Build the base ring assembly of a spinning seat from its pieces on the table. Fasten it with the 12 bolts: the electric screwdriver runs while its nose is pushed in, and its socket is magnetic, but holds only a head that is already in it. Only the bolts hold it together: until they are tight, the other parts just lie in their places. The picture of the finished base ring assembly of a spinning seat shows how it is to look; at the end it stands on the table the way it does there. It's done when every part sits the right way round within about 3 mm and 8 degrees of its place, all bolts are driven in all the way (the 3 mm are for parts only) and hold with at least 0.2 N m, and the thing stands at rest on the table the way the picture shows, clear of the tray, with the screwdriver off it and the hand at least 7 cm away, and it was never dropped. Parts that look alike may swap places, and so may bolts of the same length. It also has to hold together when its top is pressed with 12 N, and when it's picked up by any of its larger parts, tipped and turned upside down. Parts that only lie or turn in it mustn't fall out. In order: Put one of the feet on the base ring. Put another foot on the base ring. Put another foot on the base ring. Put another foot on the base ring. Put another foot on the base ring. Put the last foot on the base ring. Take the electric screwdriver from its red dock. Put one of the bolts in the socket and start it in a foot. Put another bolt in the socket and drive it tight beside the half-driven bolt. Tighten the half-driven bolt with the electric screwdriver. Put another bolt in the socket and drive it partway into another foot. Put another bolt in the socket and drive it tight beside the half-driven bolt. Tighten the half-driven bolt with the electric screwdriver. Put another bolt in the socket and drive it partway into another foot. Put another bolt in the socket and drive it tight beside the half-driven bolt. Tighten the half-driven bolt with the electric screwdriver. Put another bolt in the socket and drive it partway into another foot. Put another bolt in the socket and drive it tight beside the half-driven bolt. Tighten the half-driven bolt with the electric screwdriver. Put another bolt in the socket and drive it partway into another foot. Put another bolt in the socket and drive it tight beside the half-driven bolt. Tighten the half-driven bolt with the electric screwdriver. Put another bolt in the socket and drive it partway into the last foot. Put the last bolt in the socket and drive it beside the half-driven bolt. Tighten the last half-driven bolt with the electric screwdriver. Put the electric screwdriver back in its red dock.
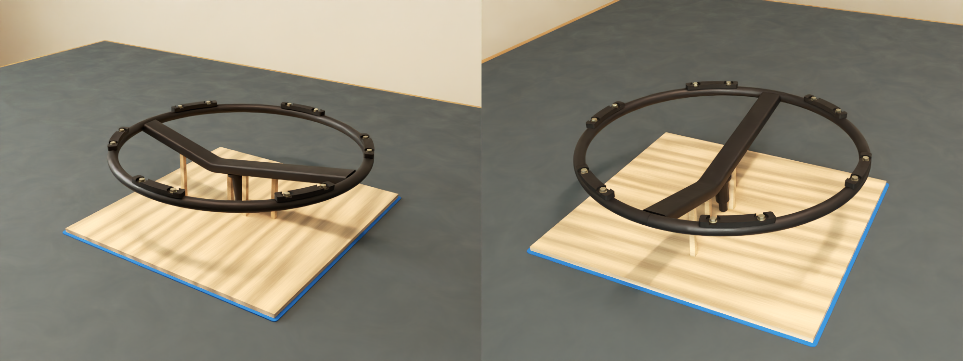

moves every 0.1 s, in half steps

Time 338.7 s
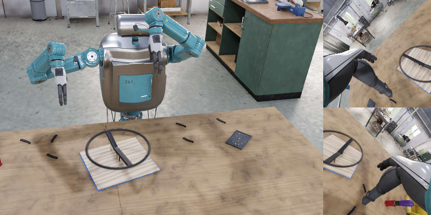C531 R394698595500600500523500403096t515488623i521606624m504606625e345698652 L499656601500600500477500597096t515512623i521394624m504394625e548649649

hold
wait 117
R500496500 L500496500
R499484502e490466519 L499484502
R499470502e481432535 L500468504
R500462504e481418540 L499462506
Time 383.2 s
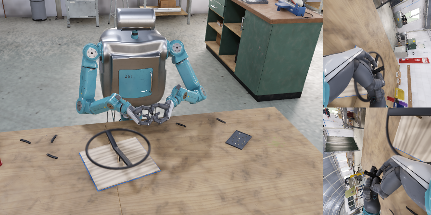C531 R502717594596471497521574436000t518536606i518558607m506545566e406748657 L498715590410487459476436573012t517472606i518434607m506456573e565738685

R494502499 L521504511500502500500m500500502
R488504498 L533504515498502499500
R484506491497498505500 L542496523496504495500
R479508484493496512500 L545488531493510492500
R474510472490496519500 L544478535490516485500
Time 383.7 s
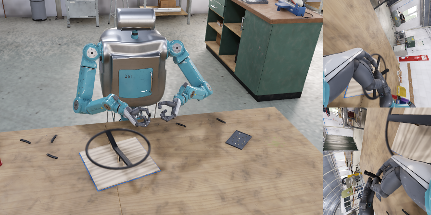C531 R497719592597476499518573434000t518536606i518558607m506545566e402747655 L508714596407489464477440577012t517472606i518434607m506456574e575735692

R471510461487494525500 L543470539485520481500
R467510455486492531500 L541466542485524478500
R467508452485490533500 L540468544483526477500
R468508451483490532500 L539470546481526476500
R468508451483492532500 L541474545481526476500
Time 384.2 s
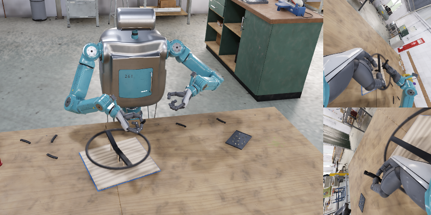C531 R489723580600504509504566425000t518536606i518558607m506545566e394737642 L518706609401506485484457589012t517472606i518434607m506456574e590720699

R469508452484492534500 L546480545482526474500
R470508450484492534500 L548486546481526476500
R470508450485492533500 L549492547481526476500
R468510453485490533500t501502498 L549496547483526477500
R467510452484490534500 L553502545482526474500
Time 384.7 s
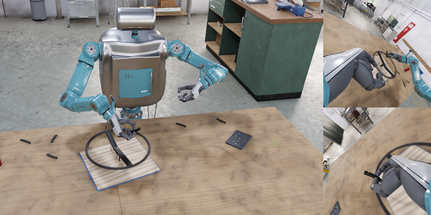C531 R481726567592535514493553415000t518536606i518558607m506545566e392726632 L531704622404528505497475597012t517472606i518434607m506456574e597711709

R469508452482492533500 L556512544482528474500
R471508453483492532500t500502499 L559518543481528476500
R471510453485492533500 L560524541483526477500
R469510452484492534500 L563532539484526475500
R468510453482492533500 L567538541482526474500
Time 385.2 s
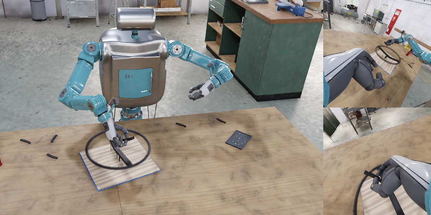C531 R472730554576563513486535407000t518536606i518558607m506545566e393716624 L548711634416551520517489598012t517472606i518434607m506456574e599707716

R471510453483492532500 L568542542482526474500
R474512452483492532500 L569548540482526474500
R474512452484490534500 L572556539482526474500
R472512455484490534500 L572562539484526475500
R472512455482492533500 L574564536484526475500
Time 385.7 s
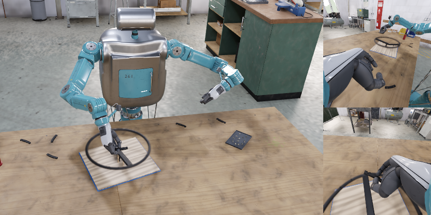C531 R464734541553585507487516402000t518536606i518558607m506545566e398708619 L567726645435571527538499593012t517472606i518434607m506456574e599706723

R474514456483492532500 L576568532484524475500
R477516458484492530500 L575570529484524475500
R479518464485494528500 L574570527484524475500
R483520473489496521500 L574570527484524475500
R490524481492496514500 L574568527486522476500
